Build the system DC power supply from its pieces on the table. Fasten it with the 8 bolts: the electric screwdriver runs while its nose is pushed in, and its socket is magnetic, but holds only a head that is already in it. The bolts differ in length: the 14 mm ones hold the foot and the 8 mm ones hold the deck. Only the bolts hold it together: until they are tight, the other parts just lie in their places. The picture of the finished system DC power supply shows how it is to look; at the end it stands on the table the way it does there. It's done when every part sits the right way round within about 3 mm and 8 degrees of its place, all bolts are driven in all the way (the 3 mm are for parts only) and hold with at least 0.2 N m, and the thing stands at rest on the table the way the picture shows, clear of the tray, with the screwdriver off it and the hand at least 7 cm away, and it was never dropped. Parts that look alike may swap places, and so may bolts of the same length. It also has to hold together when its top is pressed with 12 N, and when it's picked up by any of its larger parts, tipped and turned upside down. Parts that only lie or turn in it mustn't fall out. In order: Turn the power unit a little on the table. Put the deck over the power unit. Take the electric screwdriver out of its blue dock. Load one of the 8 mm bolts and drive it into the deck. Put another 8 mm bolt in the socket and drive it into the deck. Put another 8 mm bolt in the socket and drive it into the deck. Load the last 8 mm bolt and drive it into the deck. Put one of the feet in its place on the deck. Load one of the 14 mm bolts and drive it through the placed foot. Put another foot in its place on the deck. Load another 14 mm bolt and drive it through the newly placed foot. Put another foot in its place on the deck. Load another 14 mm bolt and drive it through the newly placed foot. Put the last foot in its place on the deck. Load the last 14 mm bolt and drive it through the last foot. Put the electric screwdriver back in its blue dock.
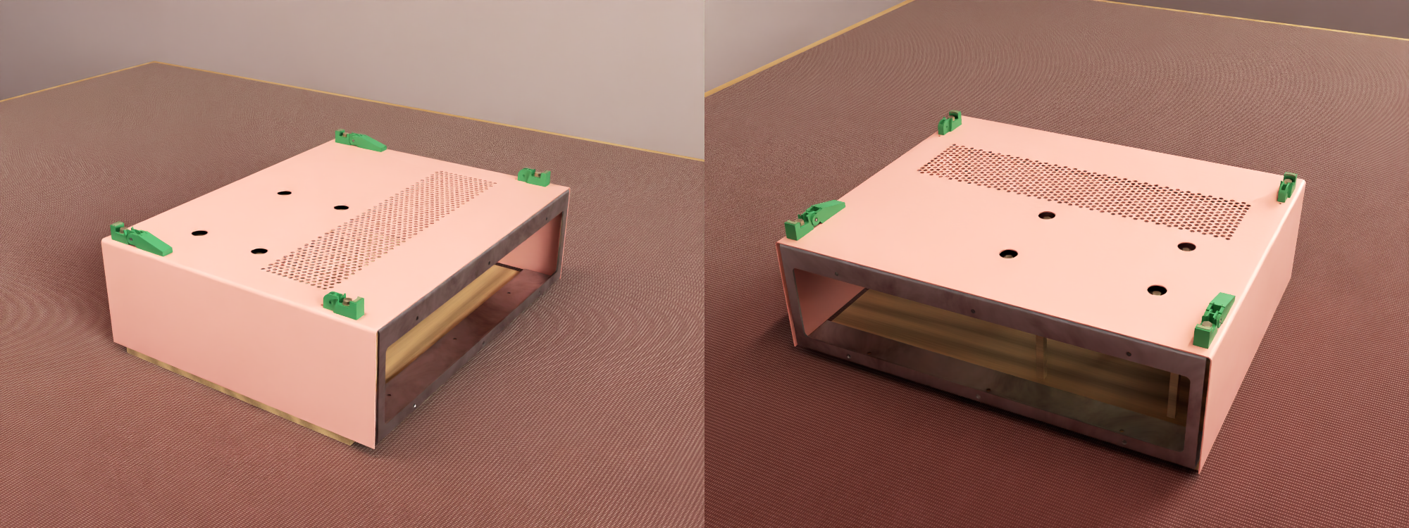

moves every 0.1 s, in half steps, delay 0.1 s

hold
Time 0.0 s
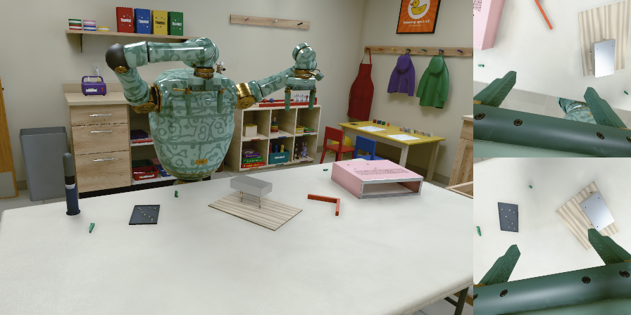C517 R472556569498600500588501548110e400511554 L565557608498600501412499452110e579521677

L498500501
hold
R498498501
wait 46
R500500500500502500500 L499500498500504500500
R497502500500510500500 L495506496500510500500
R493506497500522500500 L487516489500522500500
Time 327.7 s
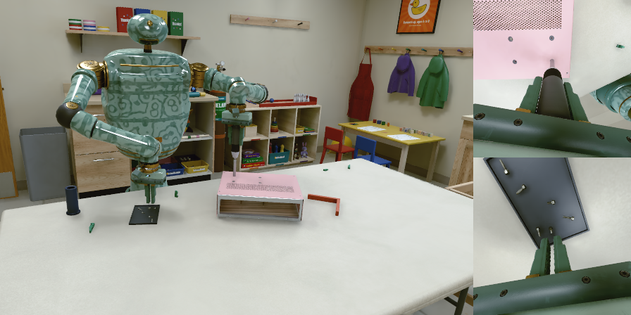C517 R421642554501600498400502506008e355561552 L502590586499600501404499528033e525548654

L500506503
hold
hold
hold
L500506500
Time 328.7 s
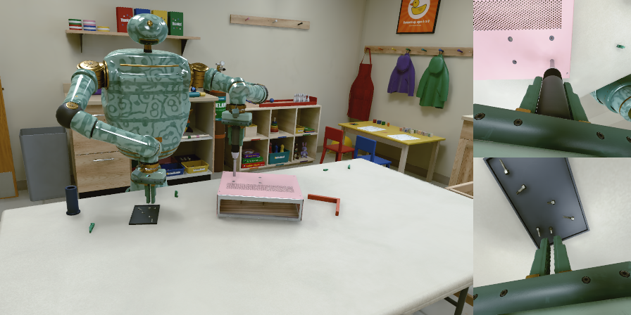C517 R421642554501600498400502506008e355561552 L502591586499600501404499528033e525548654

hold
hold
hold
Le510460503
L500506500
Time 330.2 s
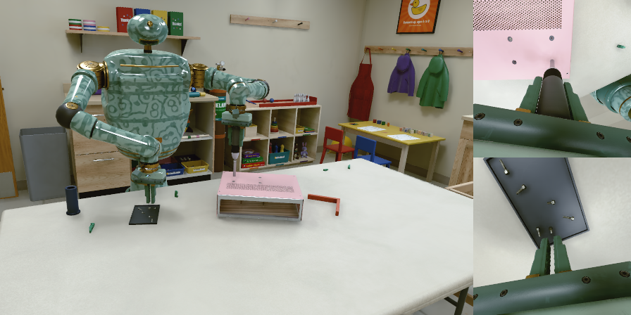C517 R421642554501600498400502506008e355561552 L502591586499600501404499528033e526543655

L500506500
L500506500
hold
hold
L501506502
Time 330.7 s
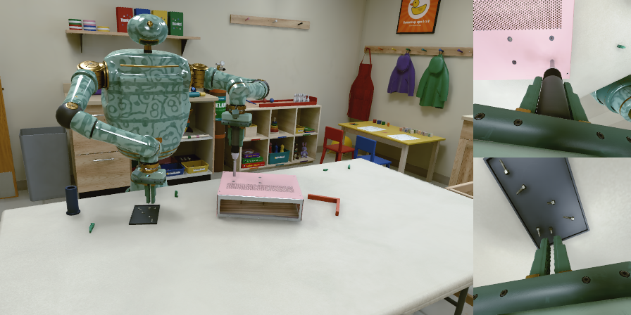C517 R421642554501600498400502506008e355561552 L502591586499600501404499528033e526543655

hold
hold
hold
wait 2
L498508501
hold
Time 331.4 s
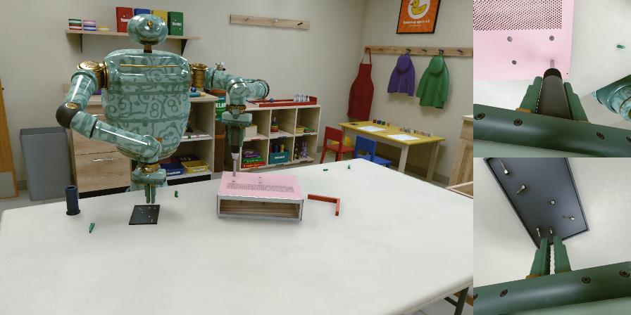C517 R421642554501600498400502506008e355561552 L502591586499600501404499528033e526543655

hold
hold
hold
L501506502
hold
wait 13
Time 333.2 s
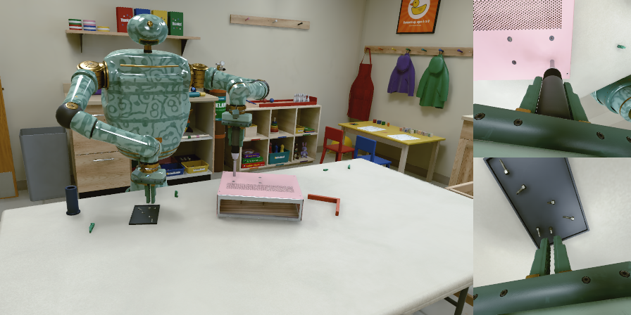C517 R421642554501600498400502506008e355561552 L502591586499600501404499528033e526543655

hold
hold
hold
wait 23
R500502500
R499506498500502500500
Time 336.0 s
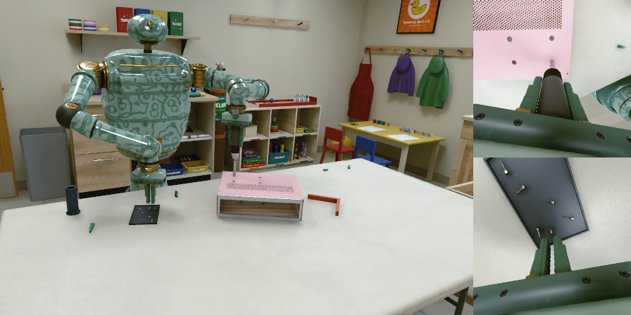C517 R421642554501600498400502506008e355561552 L502591586499600501404499528033e526543655

R498512497500504500500
R499516496500504500500
R499516496500504500500
R500512497
R499510498
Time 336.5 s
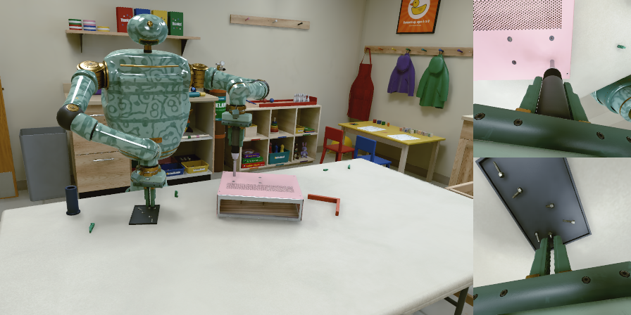C517 R421645553501600498400501509008e355564553 L502591586499600501404499528033e526543655

R500508500
hold
R500502500
hold
hold
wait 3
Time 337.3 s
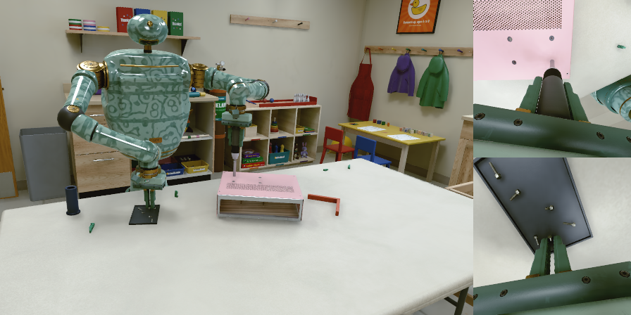C517 R420647553501600498400502509008e355564553 L502591586499600501404499528033e526543655

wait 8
R500502500500500500497
hold
hold
hold
hold
hold
R500502500500500500496
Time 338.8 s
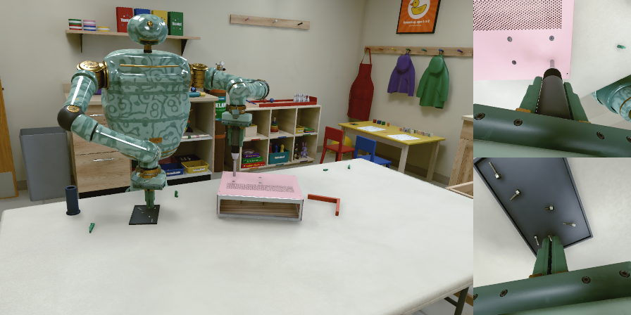C517 R420647553501600498400502509002e355564553 L502591586499600501404499528033e526543655

hold
hold
R500502500500500500509
hold
hold
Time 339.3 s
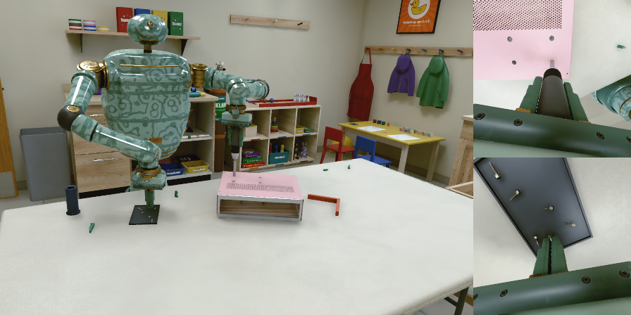C517 R420647553501600498400501509002e355564553 L502591586499600501404499528033e526543655

hold
hold
hold
hold
hold
hold
R498502501500500500505
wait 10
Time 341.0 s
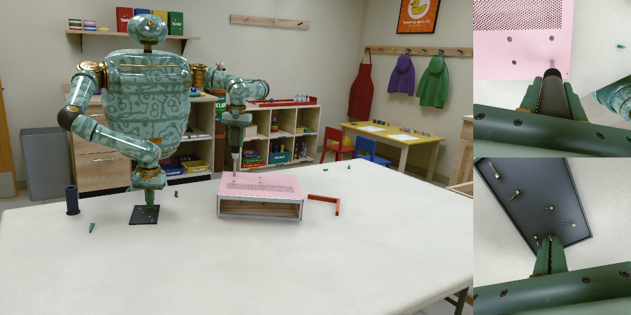C517 R420647553502600498400502509002e355564553 L502591586499600501404499528033e526543655

hold
hold
hold
hold
hold
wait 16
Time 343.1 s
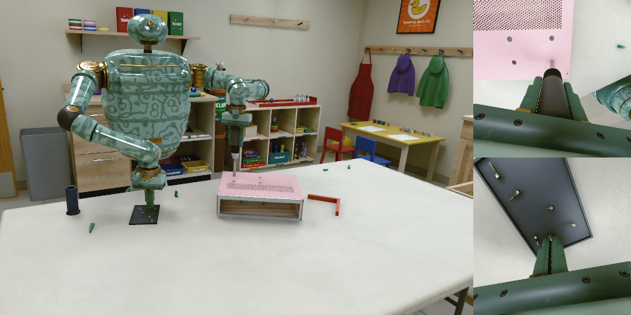C517 R420647553502600498400502509002e355564553 L502591586499600501404499528033e526543655

hold
hold
hold
hold
hold
hold
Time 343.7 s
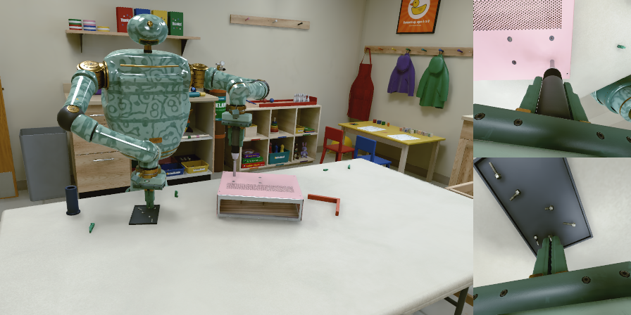C517 R420647553502600498400502509002e355564553 L502591586499600501404499528033e526543655

hold
hold
hold
hold
hold
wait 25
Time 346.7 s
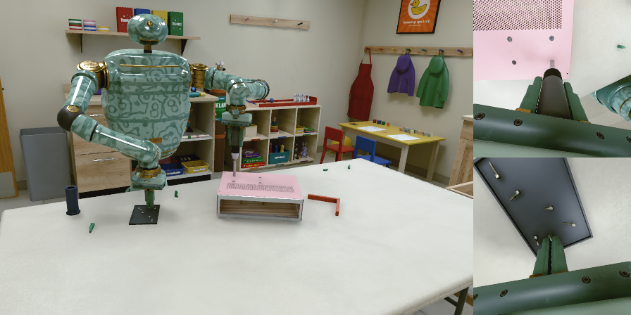C517 R420647553502600498400502509002e355564553 L502591586499600501404499528033e526543655

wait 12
R500498500 L500502500
R500492500 L500498500
R503480500502496496500 L498492501
R503470500504488492500 L497486502
R507468503505474484500 L487476499
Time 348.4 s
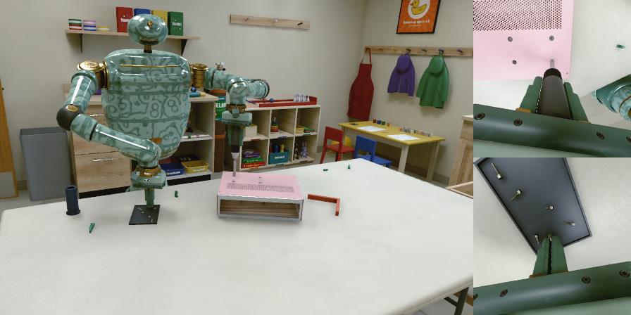C517 R421644553503600499400503507002e353562552 L502591586499600501404499528033e526542655

R507470507508462474500 L473468493
R507472510511452467500 L454472484
R509474509509446461500 L440476479
R510476507507442458500 L427476474
R510476510503442456500 L417472471
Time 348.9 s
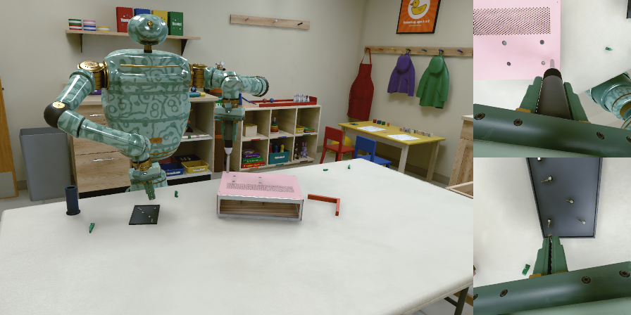C517 R423637554527595512410530468002e340561552 L491584583500600501404499528033e523537646

R509474509499446451500 L413474469
R509474509496448451500 L413476469
R509474509492450449500 L413478469
R509474509490452445500 L415478468e452486441
R507474510486454443500 L414480471
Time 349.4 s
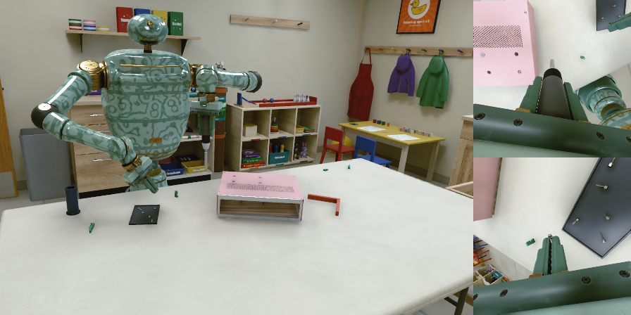C517 R426631556556578530455558432002e329565555 L468578574500600501404499528033e512531629

R506472508483458443500 L411482473
R507470507480462442500 L411480473
R508470504479464441500 L411478473
R506472505475468439500 L421478476
R506472508474472437500 L433480479
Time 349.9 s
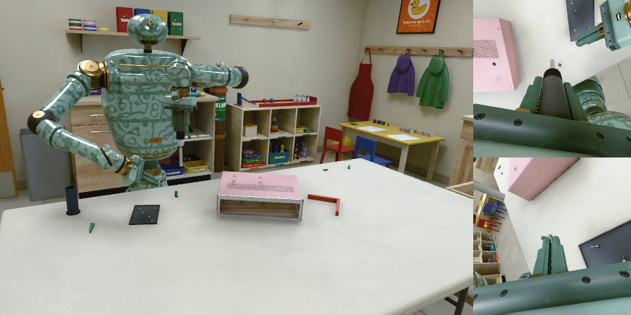C517 R428623557576549543514552416002e323574562 L445574567500600501404499528033e495526615

R506472508471476437500 L452484485
R507470510471480437500 L469488491e472500486
R510472510473484443500 L484492495
R515476511478488452500 L494496499
R521484515485492466500
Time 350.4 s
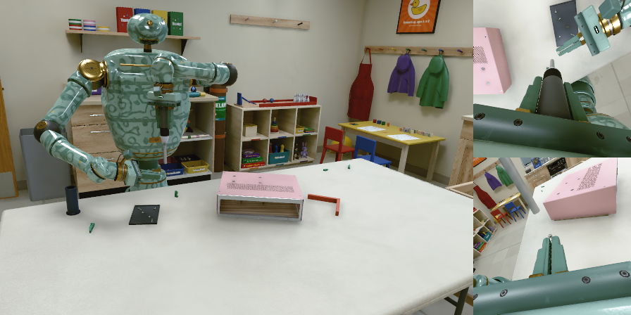C517 R430616558585517550548512413002e326584570 L435571563499600501404499528033e489525612

R523492515490496480500
R519496513495500489500
R514500512
R507500510500500500500
hold
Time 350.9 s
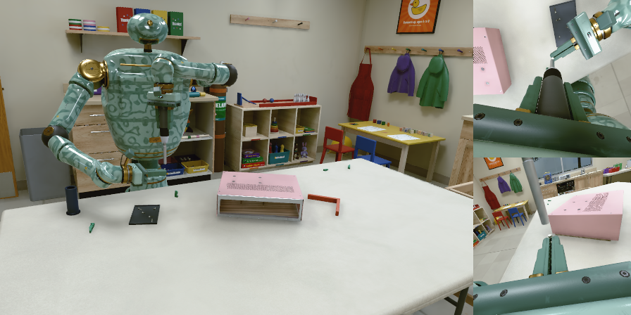C517 R435614562586508551551499414002e329587572 L435571564499600501404499528033e489525612

hold
hold
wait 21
L501502502
L501512502
L500518503
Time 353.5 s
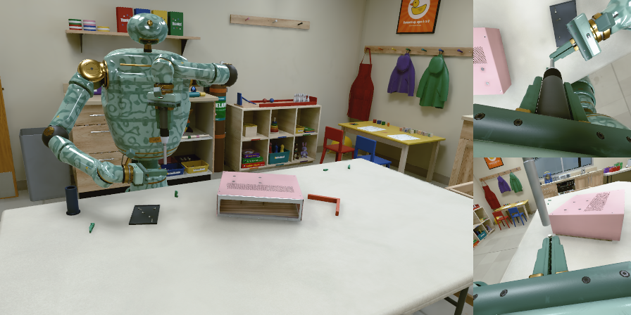C517 R435614562586508551551500414002e329587572 L436573564499600501404499528033e489526612

L500518503
R500498500 L500514503
L501508502
L501504502
hold
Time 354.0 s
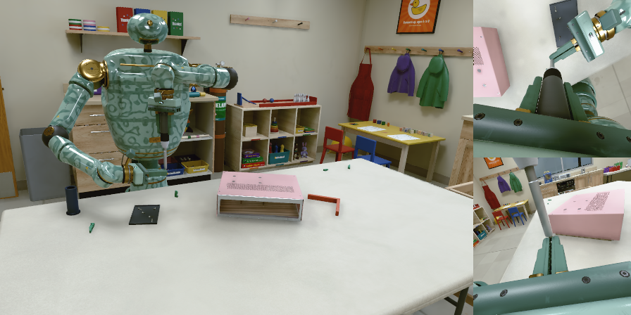C517 R435615562586509551551500414002e329587571 L436576564499600501404499528033e490528612

hold
hold
L498500501
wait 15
L501500502
L500496500
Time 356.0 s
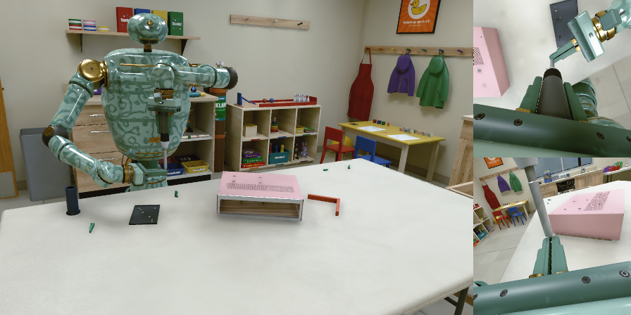C517 R435615562586509551551500414002e329587571 L436576564500600501404499528033e489528612

L500494500
L502494499
L503498500
L503504500
L501508502
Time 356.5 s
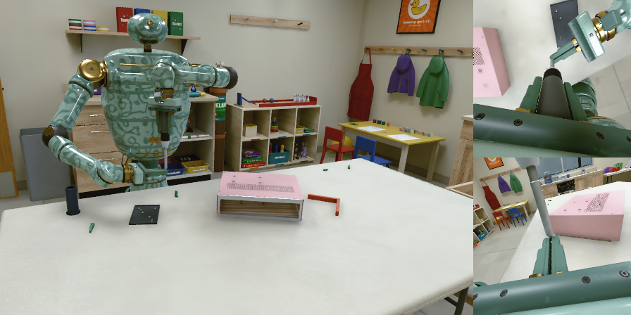C517 R435614562586508551551500414002e329587571 L436576563499600501404499528033e490528612

L500510500
L500510503
L500508503
hold
L498500501
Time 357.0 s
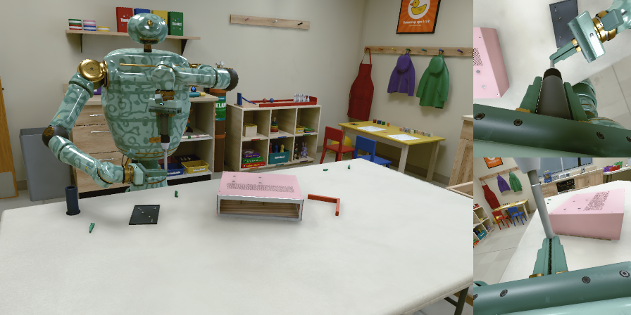C517 R435615562586509551551500414002e329587571 L436577564499600501404499528033e490529612

R498494501500500497505 L498496501
L500494503
L500494503
hold
hold
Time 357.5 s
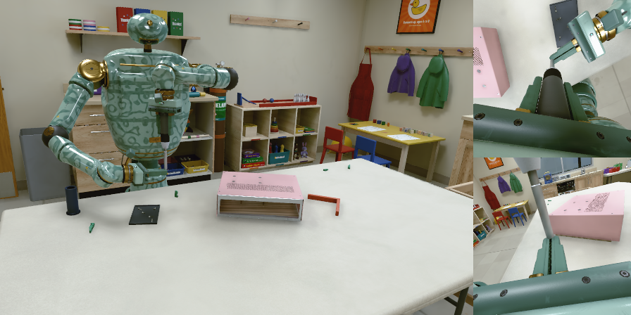C517 R435614562586508551551499414002e329587572 L436577564499600501404499528033e490528612

hold
hold
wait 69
R500500500498500501514
R500500500498500501512
R500500503
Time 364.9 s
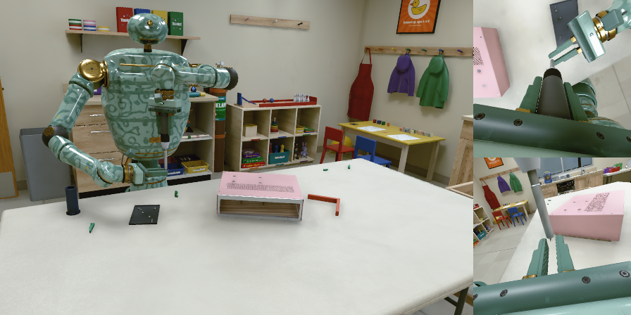C517 R435614561586509551551499414014e329587571 L436577564499600501404499528033e490528612

R500500503
hold
R496498498
R492498496
R487498492502500503500
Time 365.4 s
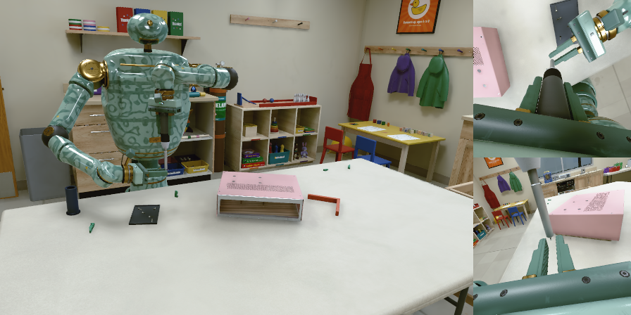C517 R435614561586509551551499414014e329586571 L436577564499600501404499528033e490528612

R482496489506500505500 L501496502
R481500487513502515500 L507494503
R484506485519506526500 L515494504
R489510488528508539500 L534494510
R493514490537512547500 L558494515
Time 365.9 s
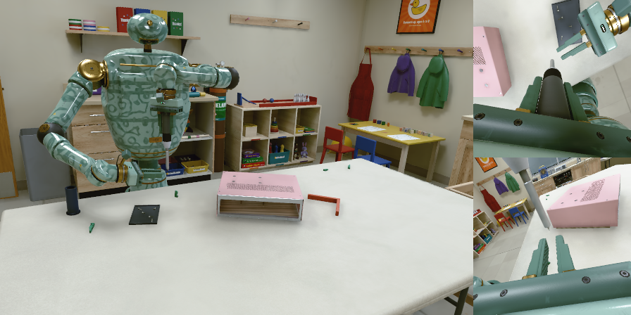C517 R430616557585517550546521414014e326582569 L440576564499600501404499528033e493528614

R497516492540516552500 L579496517
R499516491540518552500 L593502519e562514544
R497514490540522552500 L600506522
R496514491539524553500 L600508526
R495514489538526552500 L602508528
